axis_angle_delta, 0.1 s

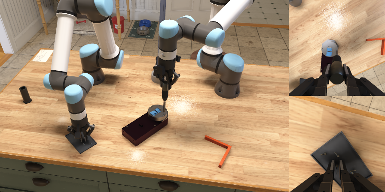R 575 -305 30, 0 0 -100, 23 -97 0, 11. L 410 72 275, 0 0 -100, 50 87 0, 30. Camera 1408 142 1025, -76 -13 -64, -16 99 -1

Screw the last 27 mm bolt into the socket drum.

right position: -0.1 0.0 0.2; gripper: 1.2
left position: 0.2 0.0 0.1; rotation: 0.21 0.94 0.27 0.1; gripper: 0.0
